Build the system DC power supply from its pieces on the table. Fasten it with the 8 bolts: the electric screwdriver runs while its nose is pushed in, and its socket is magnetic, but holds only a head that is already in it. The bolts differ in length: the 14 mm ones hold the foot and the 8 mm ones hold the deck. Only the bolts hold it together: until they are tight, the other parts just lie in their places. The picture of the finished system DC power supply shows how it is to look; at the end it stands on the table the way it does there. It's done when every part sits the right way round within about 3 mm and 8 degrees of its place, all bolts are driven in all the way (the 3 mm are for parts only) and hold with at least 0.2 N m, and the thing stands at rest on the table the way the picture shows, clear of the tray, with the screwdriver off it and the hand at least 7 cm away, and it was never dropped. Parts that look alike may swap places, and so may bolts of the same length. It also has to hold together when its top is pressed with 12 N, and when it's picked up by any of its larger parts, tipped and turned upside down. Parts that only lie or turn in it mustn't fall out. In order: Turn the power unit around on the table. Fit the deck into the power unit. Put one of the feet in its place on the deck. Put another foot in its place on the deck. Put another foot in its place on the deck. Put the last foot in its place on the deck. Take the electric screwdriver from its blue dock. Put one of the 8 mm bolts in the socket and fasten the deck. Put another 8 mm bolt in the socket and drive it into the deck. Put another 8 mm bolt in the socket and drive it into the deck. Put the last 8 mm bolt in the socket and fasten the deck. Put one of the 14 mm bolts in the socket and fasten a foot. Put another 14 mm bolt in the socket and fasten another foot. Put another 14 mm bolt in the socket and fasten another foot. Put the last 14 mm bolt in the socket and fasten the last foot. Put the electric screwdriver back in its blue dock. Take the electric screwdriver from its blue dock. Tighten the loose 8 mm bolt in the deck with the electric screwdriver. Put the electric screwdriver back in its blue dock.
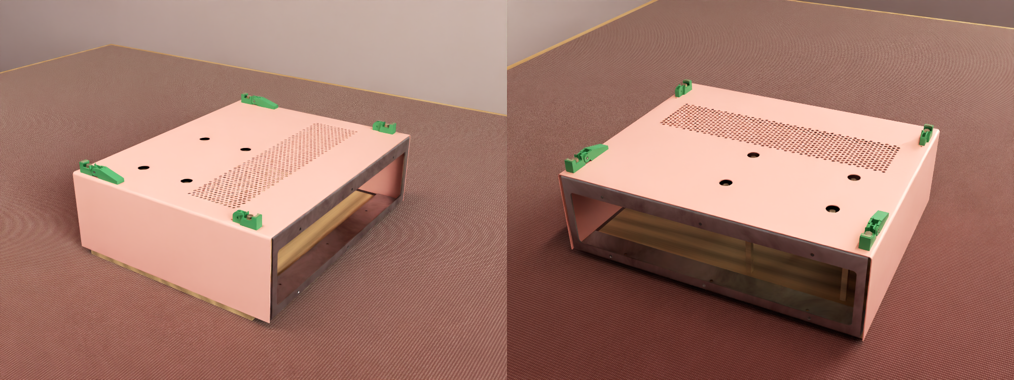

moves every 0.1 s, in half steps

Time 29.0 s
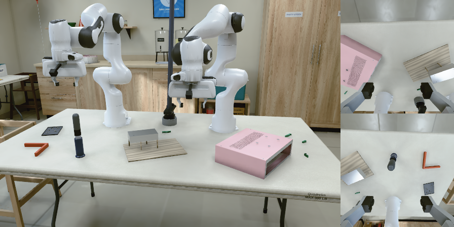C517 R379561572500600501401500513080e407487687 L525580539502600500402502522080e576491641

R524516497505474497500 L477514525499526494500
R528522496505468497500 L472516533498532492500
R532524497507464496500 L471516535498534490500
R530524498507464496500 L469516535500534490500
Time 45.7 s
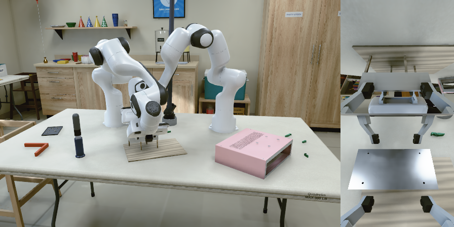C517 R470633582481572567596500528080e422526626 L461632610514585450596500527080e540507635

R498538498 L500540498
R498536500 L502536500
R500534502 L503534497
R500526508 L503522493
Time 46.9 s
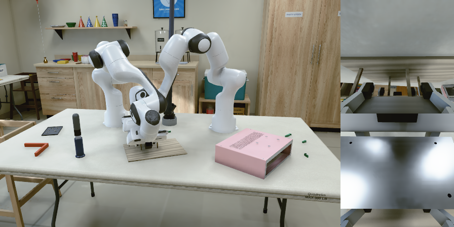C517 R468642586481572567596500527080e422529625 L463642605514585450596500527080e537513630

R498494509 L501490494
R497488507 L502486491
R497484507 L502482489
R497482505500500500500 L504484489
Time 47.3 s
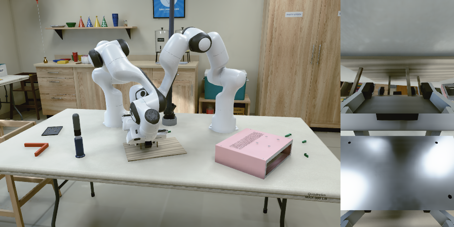C517 R468641586481572567596500527080e421528625 L463641606514586450596500527080e537512631

R497484503500502500500 L504488489498502500500
R495488503502504500500 L504494489500506500500
R493492504502506500500 L504496489500506498500
R492496502502508498500 L503496487500508498500
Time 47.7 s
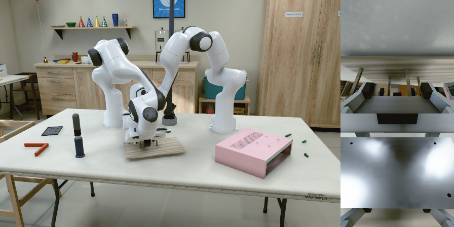C517 R467639586483572567597500524080e420526626 L463639606512586450597500523080e538511631

R490498500502512500500e495492505 L503496485498512500500
R487496499502516500500 L502496483498516500500
R487494497500518500500 L503496483500518500500
R487496495500520498500 L504496481500520500500
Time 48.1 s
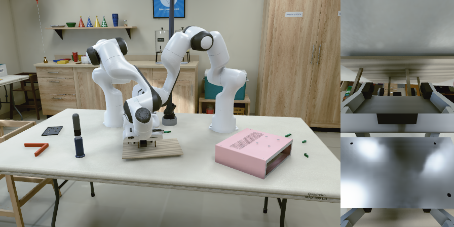C517 R465639584490572569599500514080e418525626 L463640605507585449599500513080e539510631

R487496495502522498500 L504496479500524500500
R487496495502524500500 L504494479498526500500
R487496497502526500500 L504494479498526500500
R489496496502526498500 L504496479500526500500
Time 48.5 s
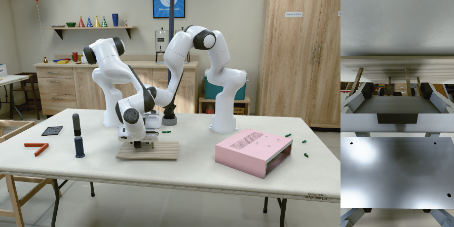C517 R462639582505572569600501492080e414524626 L463640602495585448600500492080e542509630

R489496494500526498500 L503496477500526498500
R490494494500526498500 L505494476500526500500
R491496496502526498500 L503496477498526500500
R490496494502526500500 L505496474498526500500
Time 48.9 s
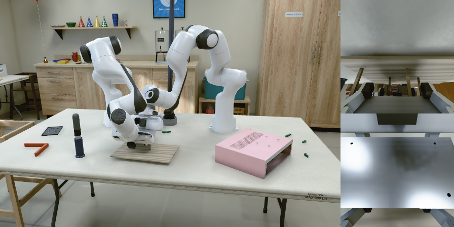C517 R459639579519572566596500472080e410523627 L464640599485585450596500471080e544508628

R492496493500526500500 L504496472500526500500
R492494493500526498500 L504494471500526500500
R492494493500526498500 L502496471500526500500
R494496493500526498500 L503496469498526500500
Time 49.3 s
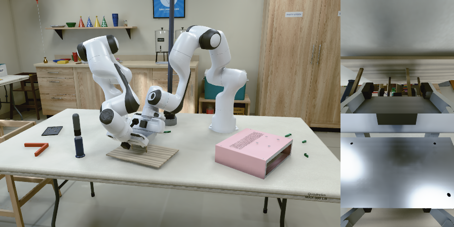C517 R456639577531572562589500455080e406521628 L465640595476586454589500454080e546509625

R498496492500526498500 L503496467498526500500
R498496492502526498500 L502494469500526500500
R501494494502526498500 L503492469500526500500
R503494495500526498500 L504494471498526500500
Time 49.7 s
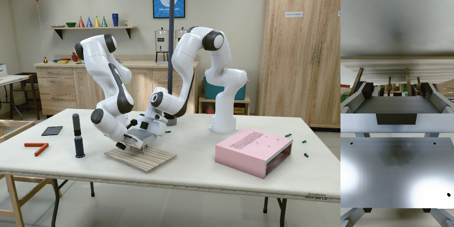C517 R454639574545572553576500435080e403520630 L467640590466586461576500435080e547510621

R505494495500526498500 L504494471498526500500
R510494498500526500500 L506494472498526500500
R512494499500526500500 L509494474498526500500
R519494502500526498500 L513496477498526500500
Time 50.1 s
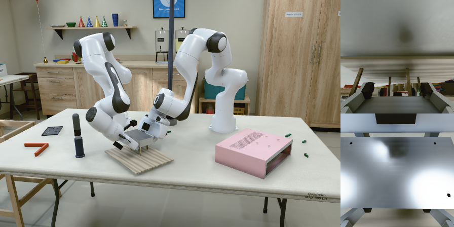C517 R453639572555572542561501421080e401517632 L470640585459586469560500420080e550513616

R521494504500526498500 L516494478498526500500
R526494509500524498500 L519494482500526500500
R529494512500524498500 L521494485500526500500
R538494514500524498500 L527494490498524500500
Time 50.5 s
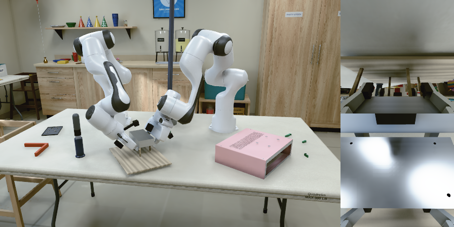C517 R456639573563572530543500410080e401515634 L475640582453586478542500409080e556515609

R543494517500526500500e519482514 L532496495498524500500
R548494522500526500500 L537496500500526500500e553508470
R553494526498524500500 L542496505500526500500
R553494527498522498500 L541496508500524500500
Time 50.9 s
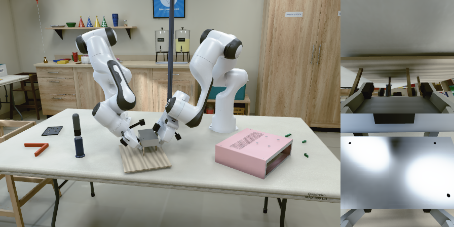C517 R464640577567572516523501403080e404511637 L484640582450586487524499403080e567517603

R551494528500520498500 L537496508500522502500
R546494525500516500500 L530496508500518502500
R542494522500512500500 L526496507500514500500
R532492518500510498500 L517496504498512500500
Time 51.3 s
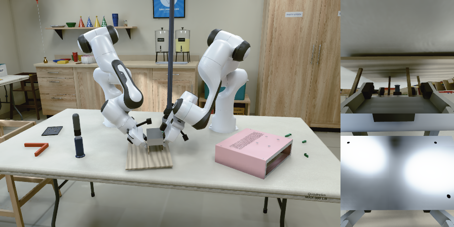C517 R472639582569572506508501400080e406510638 L492639584449586495509500400080e575518600

R527494513500506498500 L513498503500510500500
R522494509500504500500 L509498502500506500500
R520494506 L504496501498504500500
R515498505498500498500 L500498500e508502498
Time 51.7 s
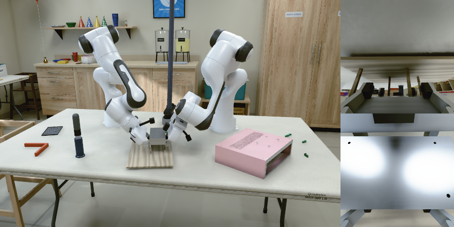C517 R475639583569572502503501400080e406510638 L495639584449586498503500400080e578518599

R511502502 L494502499
R509504502 L492506500500500500500
R509504502 L492504500
R509504502 L494506501e505506495
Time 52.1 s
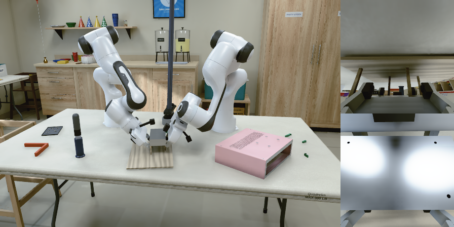C517 R475641583569572502502500400080e406512636 L496641584449586498503499400080e578519598

R509502502 L496506501
R506502501 L498506500
R502502502 L500502500
R498500500500498500500 L504502499
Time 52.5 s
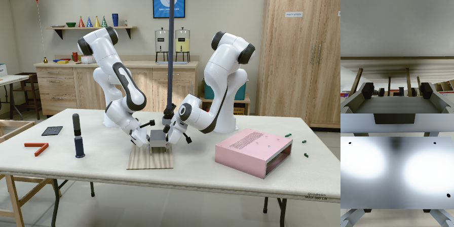C517 R475642584569572502503500400080e406513636 L496643584449586498503499400080e580521597

R492500500 L510502500
R485498499 L516500501
R481496498 L520494500
R484486499 L516484501
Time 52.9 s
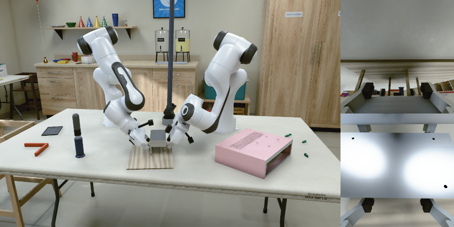C517 R473642584569572502503500400080e405512637 L499642584449586498503499400080e583520597

R487476499 L511474502
R494464499 L504464501
R498458498 L503458497
R500462498 L500462498
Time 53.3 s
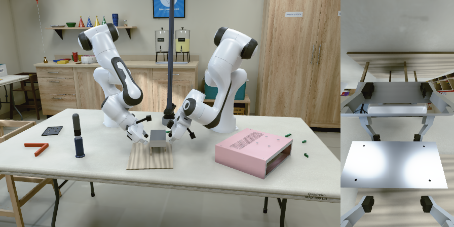C517 R471635583569572502503500400080e405506642 L501635584449586498503499400080e583515602

R500476500 L500474500
R500488500 L500488502
hold
hold
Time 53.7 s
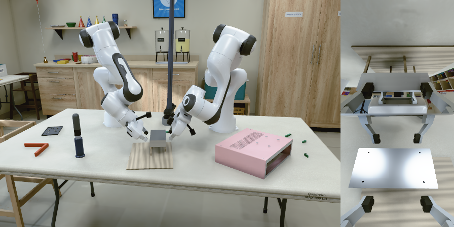C517 R471632583569572502503500400080e406504645 L501631584449586498503499400080e583512604

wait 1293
L500498500
L500488500
L500476500
L502462498498496500500
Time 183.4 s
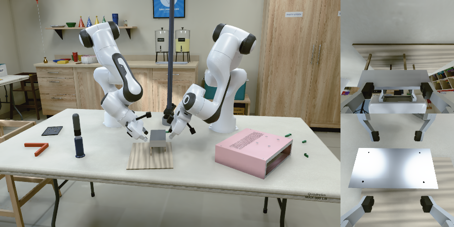C517 R471632583569572502503500400080e406504645 L501630584449586498503499400080e582510606

L507454492496492501497
L519466482492482502500
L531484473488472501497
L538494469486468501500e564486521
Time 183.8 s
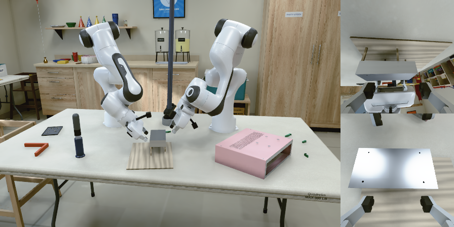C517 R471632583569572502503500400080e406504645 L504622581449585486516493402075e587504613

L541494471486468501497
L545494470485466499500
L543492470485466497500
L545492470487466495500
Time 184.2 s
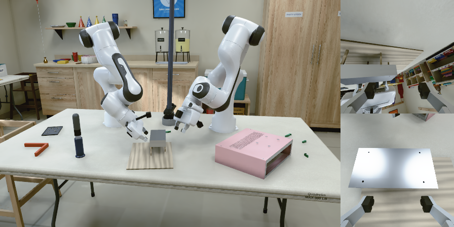C517 R471632583569572502503500400080e406504645 L513621574456583465540482410072e597500620

L547492469489466494495
L549494469490466492500
L551494471492466490500
L551492471492466490500
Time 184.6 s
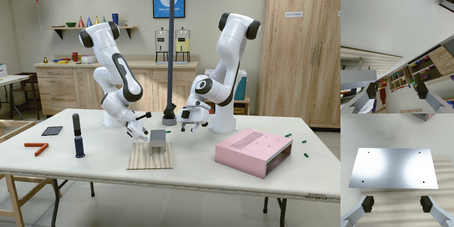C517 R471632583569572502503500400080e406504645 L524619568472581449560473425067e592495629

L553490472492466490496
L555492472494466489500
L560492473495464487497
L562494474497464486500
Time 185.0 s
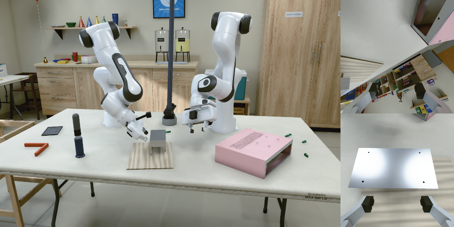C517 R471632583569572502503500400080e406504645 L536618562494580441575465444060e584491639

R500498500 L562492474499466488500
R502488502 L563492478501466487500
R504474501 L563492480501466487495
R508456498500502500500 L565492480504466489500
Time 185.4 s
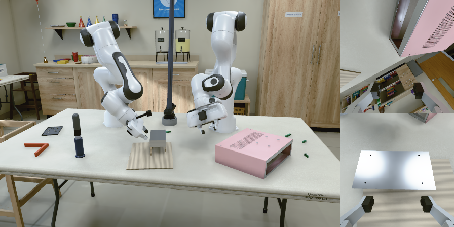C517 R471629583569572502503500400080e407502647 L550616557517580442584457465055e579490644

R519446494500506500491 L569492479506466489500
R548450486500512502500 L570490481508466488500
R577464475501520504482 L570490483508466490495
R594478472501526504500 L568492485510466490500
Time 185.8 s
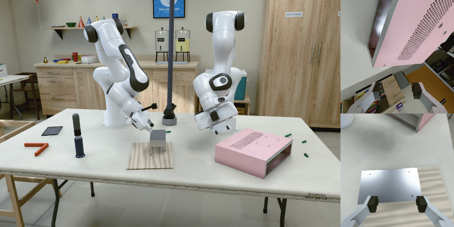C517 R481619580568573496494500400062e412499652 L565614553536581454586452485050e578489646

R598486469501528504491 L571494489510464492500
R600492468501528504500 L570496493513466493500
R603498466499528504491 L572494493513466495495
R603506466498528502500 L571492495516466497500
